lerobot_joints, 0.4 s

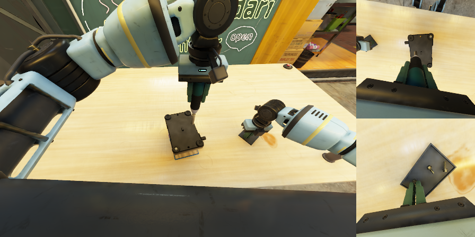R joints 80 55 -74 92 71 -78 -145, 496 -353 15, 0 0 -100, 3 -100 0, 4. L joints 117 4 -74 87 93 -107 84, 449 -43 322, 0 0 -100, 0 100 0, 31. Torso joints 435. Base. Camera 173 3 578, 60 2 -80, 4 -100 0
{"right_j1.pos": 79.6, "right_j2.pos": 54.7, "right_j3.pos": -74.5, "right_j4.pos": 91.7, "right_j5.pos": 70.6, "right_j6.pos": -78.2, "right_j7.pos": -145.4, "right_grip.pos": 4, "left_j1.pos": 117.1, "left_j2.pos": 3.7, "left_j3.pos": -73.6, "left_j4.pos": 86.7, "left_j5.pos": 92.7, "left_j6.pos": -106.9, "left_j7.pos": 83.8, "left_grip.pos": 29, "t1.pos": 435.2, "forward.pos": 0.0, "left.pos": 0.0, "turn_left.pos": 0.0}

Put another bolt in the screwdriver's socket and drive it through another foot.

{"right_j1.pos": 79.5, "right_j2.pos": 54.8, "right_j3.pos": -74.4, "right_j4.pos": 91.9, "right_j5.pos": 70.5, "right_j6.pos": -78.1, "right_j7.pos": -145.2, "right_grip.pos": 0, "left_j1.pos": 119.2, "left_j2.pos": -0.3, "left_j3.pos": -73.4, "left_j4.pos": 77.7, "left_j5.pos": 91.6, "left_j6.pos": -107.3, "left_j7.pos": 79.0, "left_grip.pos": 0, "t1.pos": 435.2, "forward.pos": 0.0, "left.pos": -0.2, "turn_left.pos": 0.0}
